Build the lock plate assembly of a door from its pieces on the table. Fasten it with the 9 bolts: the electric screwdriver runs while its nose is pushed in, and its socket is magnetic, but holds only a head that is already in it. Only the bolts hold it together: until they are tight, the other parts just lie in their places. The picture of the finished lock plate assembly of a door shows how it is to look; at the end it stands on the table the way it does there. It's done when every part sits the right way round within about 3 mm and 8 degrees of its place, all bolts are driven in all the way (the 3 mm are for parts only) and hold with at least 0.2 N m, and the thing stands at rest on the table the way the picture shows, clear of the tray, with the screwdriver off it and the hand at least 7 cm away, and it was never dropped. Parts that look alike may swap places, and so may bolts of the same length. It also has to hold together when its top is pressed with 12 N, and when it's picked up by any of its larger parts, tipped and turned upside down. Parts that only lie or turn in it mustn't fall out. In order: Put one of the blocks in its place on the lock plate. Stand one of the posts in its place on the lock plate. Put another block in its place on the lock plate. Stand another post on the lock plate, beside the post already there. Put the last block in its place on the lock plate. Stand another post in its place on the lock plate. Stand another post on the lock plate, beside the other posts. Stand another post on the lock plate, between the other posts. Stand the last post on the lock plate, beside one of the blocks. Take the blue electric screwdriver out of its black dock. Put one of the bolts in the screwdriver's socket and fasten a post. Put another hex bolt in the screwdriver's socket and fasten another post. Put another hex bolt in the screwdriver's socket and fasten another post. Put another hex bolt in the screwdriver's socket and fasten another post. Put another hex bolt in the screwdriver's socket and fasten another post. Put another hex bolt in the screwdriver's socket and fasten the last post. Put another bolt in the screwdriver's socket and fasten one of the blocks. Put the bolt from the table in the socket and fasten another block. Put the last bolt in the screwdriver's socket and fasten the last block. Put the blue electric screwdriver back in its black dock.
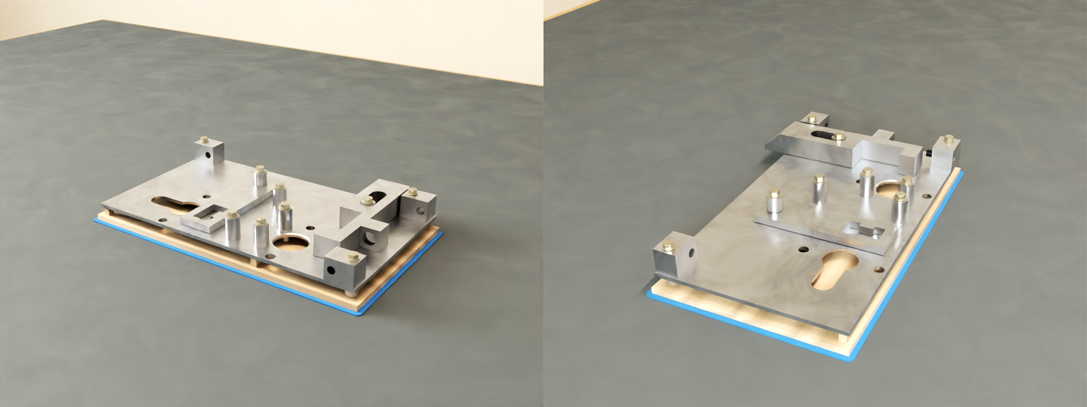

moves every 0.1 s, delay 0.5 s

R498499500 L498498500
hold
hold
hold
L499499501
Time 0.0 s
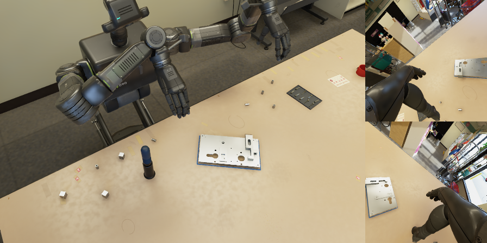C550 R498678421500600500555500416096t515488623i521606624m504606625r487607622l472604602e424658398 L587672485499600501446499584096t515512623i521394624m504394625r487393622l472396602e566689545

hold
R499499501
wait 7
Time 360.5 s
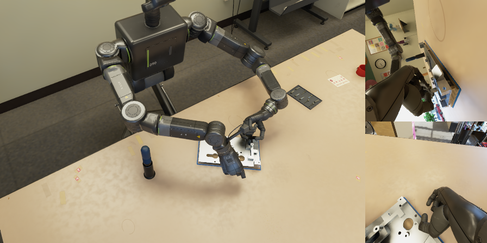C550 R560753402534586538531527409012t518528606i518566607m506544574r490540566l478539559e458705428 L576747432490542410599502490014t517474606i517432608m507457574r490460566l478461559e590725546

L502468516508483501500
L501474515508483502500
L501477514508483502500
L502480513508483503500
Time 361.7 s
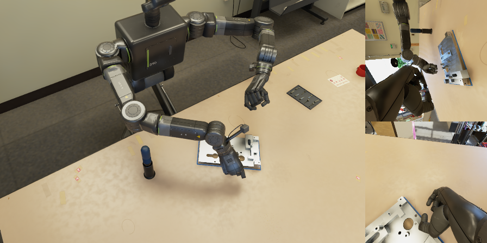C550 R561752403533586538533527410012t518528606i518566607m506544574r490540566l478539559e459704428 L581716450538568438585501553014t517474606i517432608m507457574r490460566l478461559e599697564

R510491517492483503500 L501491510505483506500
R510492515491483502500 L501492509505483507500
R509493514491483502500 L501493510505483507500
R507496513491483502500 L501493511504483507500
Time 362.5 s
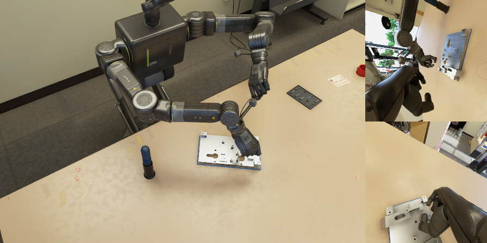C550 R570741419508596528568515428012t518528606i518566607m506544574r490540566l478539559e470696434 L584709460548584473548501588014t517474606i517432608m507457574r490460566l478461559e599690562

R505505510491484499500 L501495510501483508500
R503511509492485499500 L501496511501483508500
R502515507493487499500 L501495511501483508500
R500519504495492499500 L501496512500483508500
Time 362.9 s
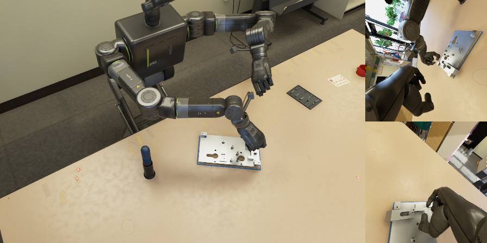C550 R573741424500599516584508446012t518528606i518566607m506544574r490540566l478539559e473695436 L585707465543590489524500597014t517474606i517432608m507457574r490460566l478461559e599688561

R500518501498496499500 L501496512500483507500
R499512500 L501496513499483507500
L502496514498483508500
L503497515498483508500
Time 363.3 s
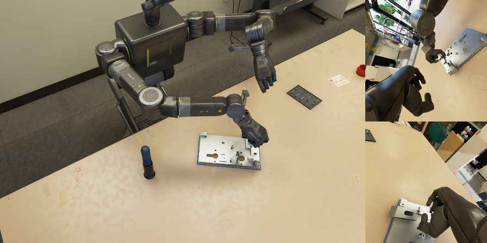C550 R576745427499600503594502466012t518528606i518566607m506544574r490540566l478539559e474698437 L586706469533594500499500600014t517474606i517432608m507457574r490460566l478461559e599686562

L502497515498483507500
L502498517497483507500
L502498518497483507500
R499499501 L503499522496483507500
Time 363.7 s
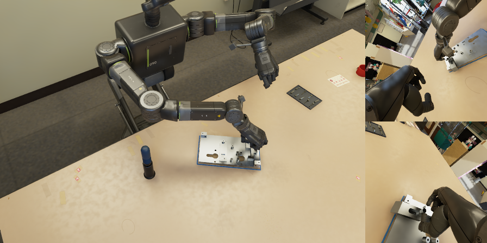C550 R576752427500600500596500471012t518528606i518566607m506544574r490540566l478539559e473702437 L587705475521598506475500597014t517474606i517432608m507457574r490460566l478461559e598686564

L504499525496484506500
L506498529497487505500
L506497531498491503500
L504498523
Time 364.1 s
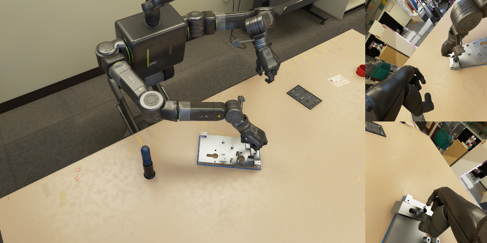C550 R576752427500600500596500471012t518528606i518566607m506544574r490540566l478539559e473701437 L588705481510599506454500589014t517474606i517432608m507457574r490460566l478461559e598686568

L501499510500498501500
hold
hold
hold
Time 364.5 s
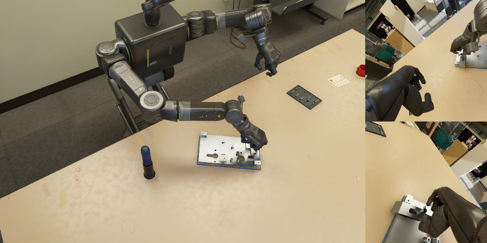C550 R576752428500600500596500471012t518528606i518566607m506544574r490540566l478539559e473702437 L590704492500600501434499575014t517474606i517432608m507457574r490460566l478461559e596687581

hold
hold
hold
hold
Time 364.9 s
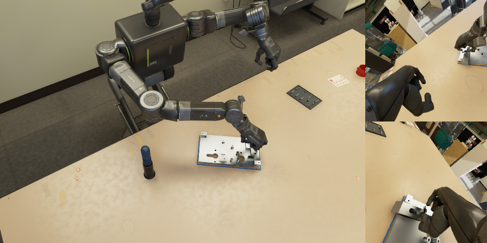C550 R576752428500600500596500471012t518528606i518566607m506544574r490540566l478539559e473702437 L591704496498600500432499573014t517474606i517432608m507457574r490460566l478461559e596688583

hold
hold
hold
hold
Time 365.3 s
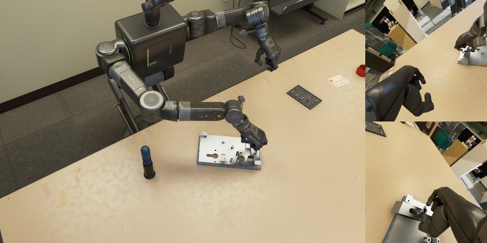C550 R576752428500600500596500471012t518528606i518566607m506544574r490540566l478539559e473702437 L591704496498600501432499573014t517474606i517432608m507457574r490460566l478461559e596688584

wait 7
R498501500
R498503500
R498505500
R499506500
R499504500
hold
Rt500501500i500499500
Rt500505500i501495500
hold
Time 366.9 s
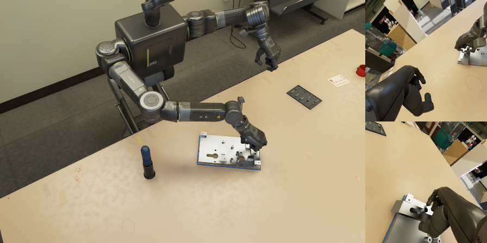C550 R576754427500600500596500471012t518528606i518566607m506544574r490540566l478539559e473703437 L591704496498600501432499573014t517474606i517432608m507457574r490460566l478461559e596688583

Ri500495500
Ri500495500
Rt500501500
Rt500502500i501495500
Rt500499500i500499500
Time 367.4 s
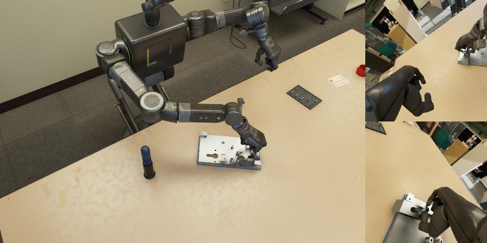C550 R576755427500600500596500471008t518531606i518563608m506544574r490540566l478539559e473703437 L591704496498600501432499573014t517474606i517432608m507457574r490460566l478461559e596688583

Rt500501499i500498499m500500499r500500499
Rt500503498i500497498m500500497r500500497l501500497
Ri501496498
Rt501504499m500500497r500500497
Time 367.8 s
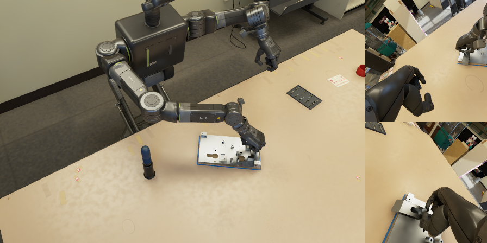C550 R576755427500600500596500471003t518533606i518558608m506544574r490540566l478539559e473703437 L591704496498600501432499573014t517474606i517432608m507457574r490460566l478461559e596688583

Rm500500497r500500497l500500498
Rt500503499m500500497l500500498
Rm500500497r500500497l500501498
Rm500500497r500501498l500501498
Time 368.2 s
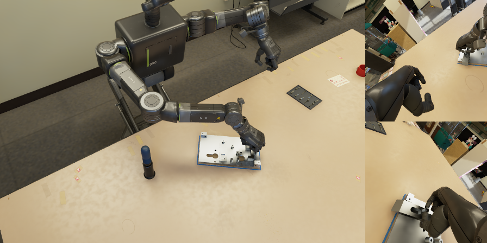C550 R576754427500600500596500471002t518534606i518557608m506544572r490540564l479539557e473703437 L591704496498600501432499573014t517474606i517432608m507457574r490460566l478461559e596688583

Rm500500497r500501498
Rm500501498l500501499
Rr500501499l500501499
hold
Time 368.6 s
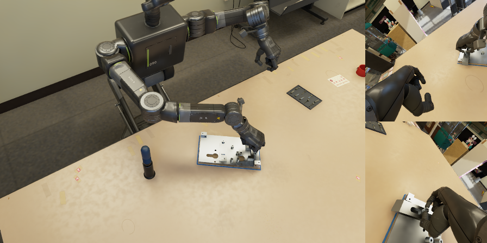C550 R576754427500600500596500471001t518534606i519557608m506544568r490540561l479539555e473703437 L591704496498600501432499573014t517474606i517432608m507457574r490460566l478461559e596688583

Rr500501499
hold
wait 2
Rt501503499
hold
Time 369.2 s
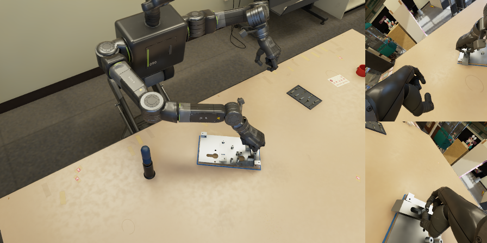C550 R576754427500600500596500471002t518534606i519557608m506545565r490542558l478541552e473703437 L591704496498600501432499573014t517474606i517432608m507457574r490460566l478461559e596688583

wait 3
R499496500
R499490501
R499484501500499500500
R498481502500497501500
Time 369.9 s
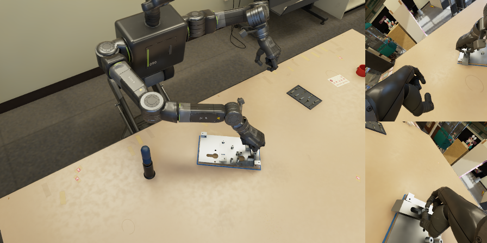C550 R576754427500600500596500471002t518534606i519557608m506545565r490542558l478541552e473703437 L591704496498600501432499573014t517474606i517432608m507457574r490460566l478461559e596688583

R498484504500493502500
R498489508500489504500
R497499509500489504500
R497508508500491503500
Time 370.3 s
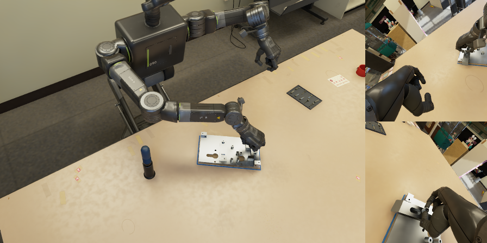C550 R576752428500600500596500471002t518534606i519557608m506545565r490542558l478541552e474702437 L591704496498600501432498573014t517474606i517432608m507457574r490460566l478461559e596688583

R497513505500494502500e503504502
R497513503500497501500 Le499498503
R498509501e501504502
Le499497503
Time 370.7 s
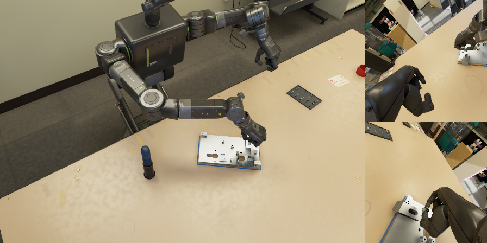C550 R576747430496600500598504483002t518534606i519557608m506545565r490542558l478541552e475700438 L591704496498600501432499573014t517474606i517432608m507457574r490460566l478461559e596688583

R498503501e501505499
Le499497502
Re501504499
Le499497503
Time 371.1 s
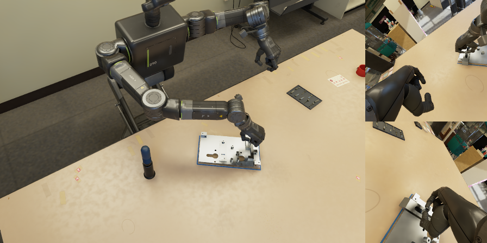C550 R575752431493600499599507490002t518534606i519557608m506545565r490542558l478541552e476701439 L591704496498600500432499573014t517474606i517432608m507457574r490460566l478461559e596687584

Re501503500
hold
hold
L499497500
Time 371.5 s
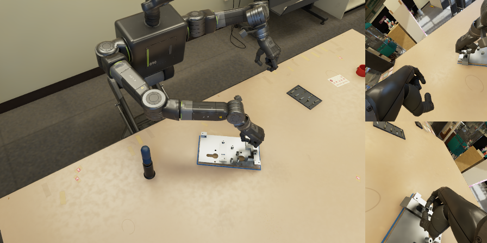C550 R575753431493600499599507490002t518534606i519557608m506545565r490542558l478541552e476701439 L591704496498600501432498573014t517474606i517432608m507457574r490460566l478461559e596687584

hold
hold
hold
hold
